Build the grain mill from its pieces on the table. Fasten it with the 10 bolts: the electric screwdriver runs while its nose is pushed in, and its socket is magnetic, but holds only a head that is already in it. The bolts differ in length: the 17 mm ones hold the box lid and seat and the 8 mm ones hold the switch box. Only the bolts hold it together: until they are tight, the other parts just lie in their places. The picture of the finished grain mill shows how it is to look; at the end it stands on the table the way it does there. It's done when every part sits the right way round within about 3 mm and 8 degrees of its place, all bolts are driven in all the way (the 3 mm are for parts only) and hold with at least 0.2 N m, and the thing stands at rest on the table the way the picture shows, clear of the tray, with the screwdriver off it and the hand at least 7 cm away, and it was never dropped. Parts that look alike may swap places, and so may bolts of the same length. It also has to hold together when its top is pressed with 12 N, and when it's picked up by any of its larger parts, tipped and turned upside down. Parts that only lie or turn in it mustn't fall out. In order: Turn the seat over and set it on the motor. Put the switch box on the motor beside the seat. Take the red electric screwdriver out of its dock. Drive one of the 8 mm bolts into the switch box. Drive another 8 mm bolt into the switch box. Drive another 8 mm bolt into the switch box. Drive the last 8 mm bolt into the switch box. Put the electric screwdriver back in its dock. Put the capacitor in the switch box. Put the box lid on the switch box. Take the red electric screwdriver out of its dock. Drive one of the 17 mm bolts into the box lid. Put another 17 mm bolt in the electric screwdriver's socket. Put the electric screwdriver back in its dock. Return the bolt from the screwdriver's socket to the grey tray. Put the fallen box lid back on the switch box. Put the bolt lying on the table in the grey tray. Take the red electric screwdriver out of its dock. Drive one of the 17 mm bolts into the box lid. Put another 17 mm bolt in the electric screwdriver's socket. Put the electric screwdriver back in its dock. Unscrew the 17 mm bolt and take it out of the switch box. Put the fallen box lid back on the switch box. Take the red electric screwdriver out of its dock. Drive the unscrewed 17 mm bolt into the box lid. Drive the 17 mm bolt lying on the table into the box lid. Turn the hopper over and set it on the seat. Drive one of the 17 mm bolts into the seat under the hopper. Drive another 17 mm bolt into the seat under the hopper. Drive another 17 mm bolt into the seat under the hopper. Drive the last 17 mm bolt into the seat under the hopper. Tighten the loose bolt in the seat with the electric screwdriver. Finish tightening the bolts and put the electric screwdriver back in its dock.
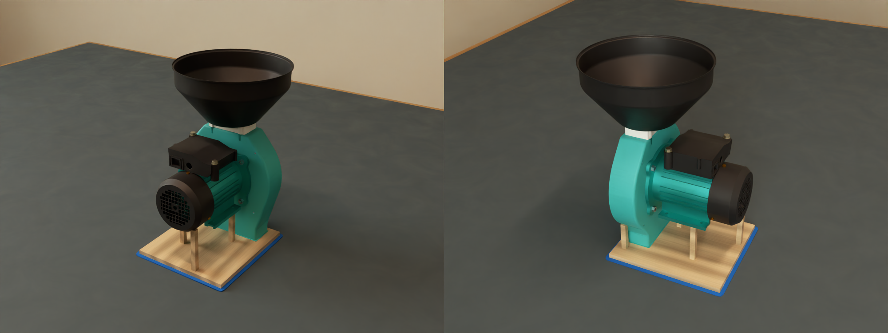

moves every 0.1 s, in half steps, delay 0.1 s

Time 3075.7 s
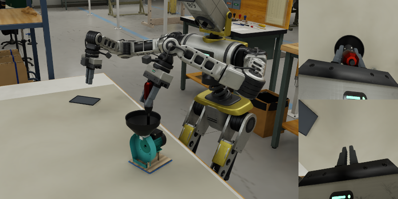C522 R428636630485598486567500426009e468611696 L497615521457587477454501589030e585594515

hold
hold
hold
hold
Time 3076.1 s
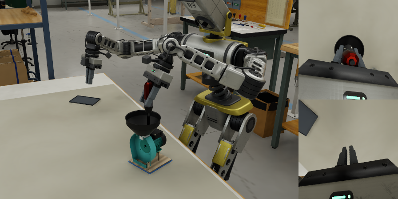C522 R428636630485598486567500426009e468611696 L497615521457587477454501589030e585594515

hold
hold
hold
hold
